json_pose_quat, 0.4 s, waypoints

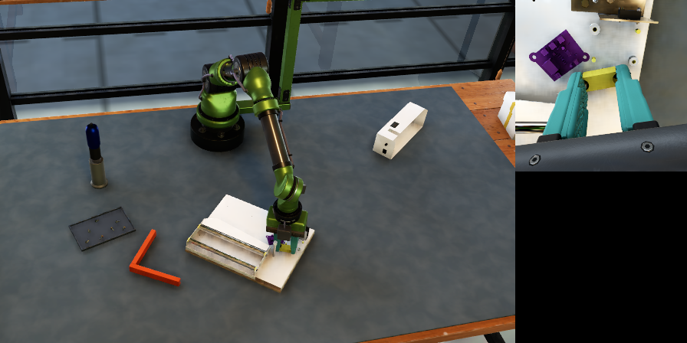R 510 82 38, -3 9 -100, 43 90 7, 30. Camera 1477 -307 1243, -70 21 -68, 23 97 7
{"arm": {"position": [0.510, 0.082, 0.038], "rotation": [0.022, -0.221, -0.974, -0.039], "gripper": 0.030}}

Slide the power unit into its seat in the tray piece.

{"arm": {"position": [0.510, 0.083, 0.044], "rotation": [0.021, -0.227, -0.973, -0.037], "gripper": 0.000}}
